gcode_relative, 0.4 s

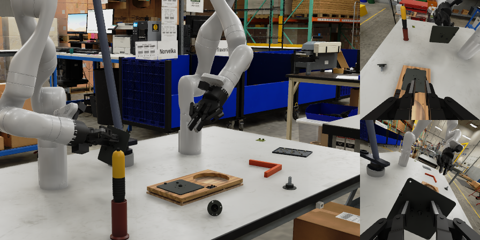R 299 -286 951, -2 95 -31, 91 14 39, 40. L 395 2 974, 0 -75 -66, -99 -9 10, 19. Camera 1469 -1156 1275, -69 70 -18, 71 71 1

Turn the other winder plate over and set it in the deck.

T1 G91 G1 X28.6 Y81.8 Z19.5 A13.0 B-4.8 C0.8 S30.3
T2 G91 G1 X-1.9 Y17.3 Z23.4 A-9.6 B0.5 C0.5 S19.1
